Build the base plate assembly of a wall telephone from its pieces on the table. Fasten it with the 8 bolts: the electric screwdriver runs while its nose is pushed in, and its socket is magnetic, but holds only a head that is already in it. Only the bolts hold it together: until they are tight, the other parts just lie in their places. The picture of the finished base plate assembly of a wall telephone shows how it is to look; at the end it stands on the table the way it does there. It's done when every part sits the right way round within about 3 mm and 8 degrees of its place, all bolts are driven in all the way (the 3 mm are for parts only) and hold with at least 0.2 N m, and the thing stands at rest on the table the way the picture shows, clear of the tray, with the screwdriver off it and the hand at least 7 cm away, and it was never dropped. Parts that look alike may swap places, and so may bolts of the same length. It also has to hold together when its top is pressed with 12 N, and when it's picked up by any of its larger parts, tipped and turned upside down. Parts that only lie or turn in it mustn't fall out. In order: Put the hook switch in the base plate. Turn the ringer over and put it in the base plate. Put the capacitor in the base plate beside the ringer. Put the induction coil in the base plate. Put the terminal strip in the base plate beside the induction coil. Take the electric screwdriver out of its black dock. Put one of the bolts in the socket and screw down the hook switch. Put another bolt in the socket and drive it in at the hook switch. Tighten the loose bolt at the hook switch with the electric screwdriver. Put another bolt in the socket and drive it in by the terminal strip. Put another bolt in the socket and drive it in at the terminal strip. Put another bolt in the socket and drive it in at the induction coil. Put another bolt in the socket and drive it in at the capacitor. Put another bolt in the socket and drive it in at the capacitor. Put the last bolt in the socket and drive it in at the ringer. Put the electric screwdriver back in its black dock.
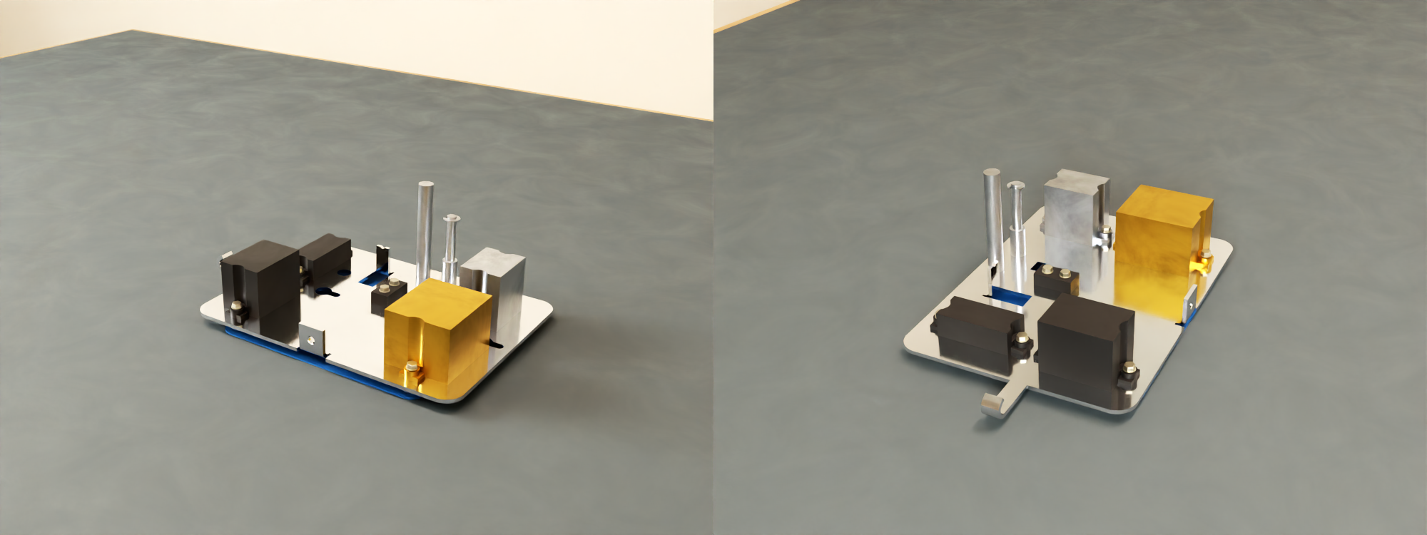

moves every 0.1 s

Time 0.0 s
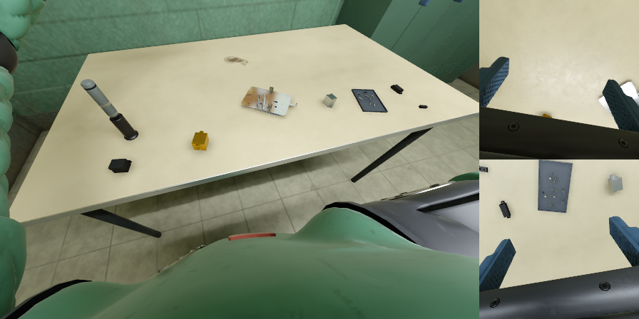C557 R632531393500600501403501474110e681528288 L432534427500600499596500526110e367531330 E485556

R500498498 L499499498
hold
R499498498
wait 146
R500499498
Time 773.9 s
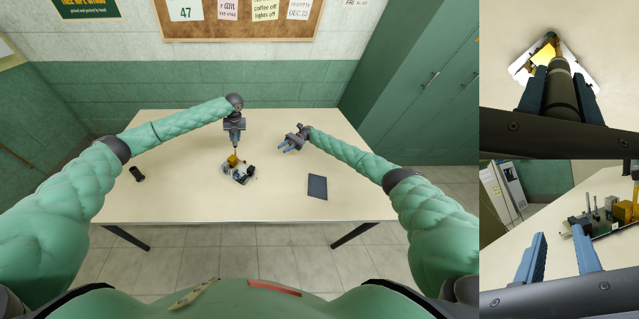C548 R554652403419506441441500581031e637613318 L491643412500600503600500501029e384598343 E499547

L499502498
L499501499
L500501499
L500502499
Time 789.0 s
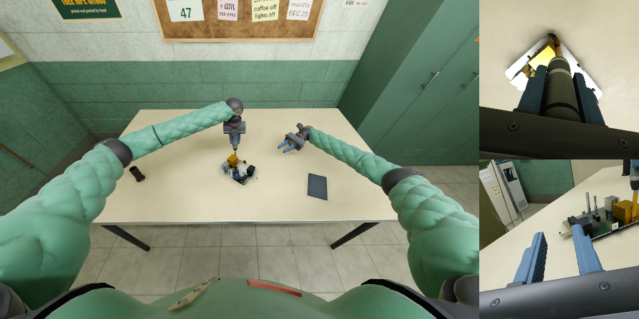C548 R554652404419506441441500581031e637614319 L491648413500600503600500501029e384600343 E499547

hold
L500504499
hold
hold
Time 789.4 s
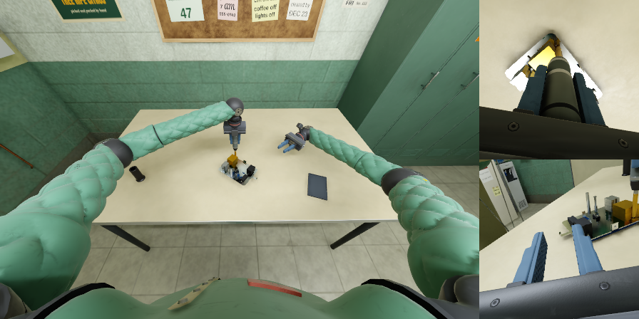C548 R554652404419506441441500581031e637614319 L491648413500600502600500501029e384600343 E499547

hold
L499504498
hold
hold
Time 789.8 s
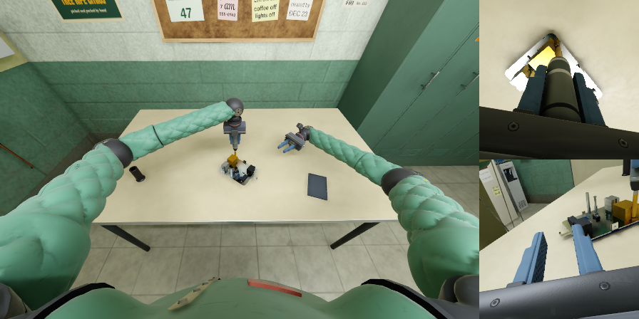C548 R554652404419506441441500581031e637614319 L491648413500600503600500501029e384601343 E499547

hold
L499504499
hold
hold
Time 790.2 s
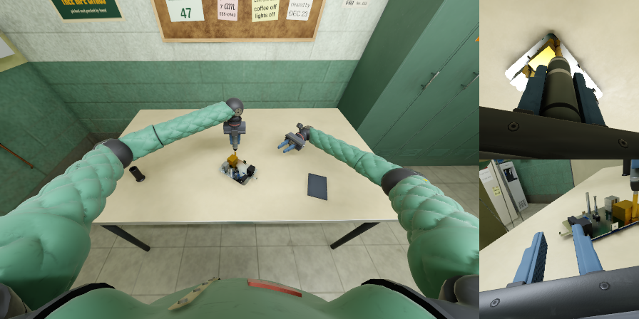C548 R554652404419506441441500581031e637614319 L491648413500600502600500501029e384601343 E499547

hold
hold
L499504498
hold
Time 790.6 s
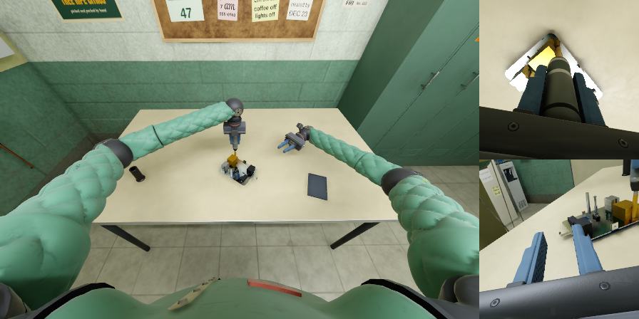C548 R554652404419506441441500581031e637614319 L491648413500600502600500501029e384601342 E499547

hold
L499504499
hold
hold
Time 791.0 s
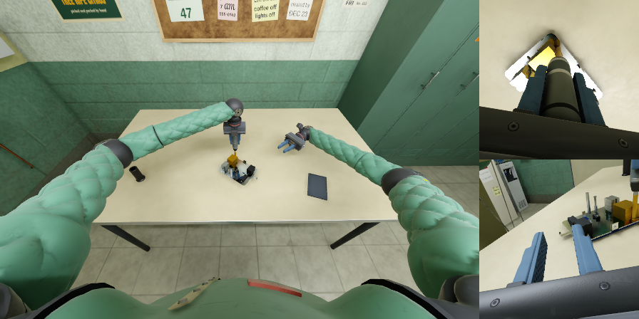C548 R554652404419506441441500581031e637614319 L491648413500600502600500501029e384601342 E499547

hold
L500504498
hold
L499504499
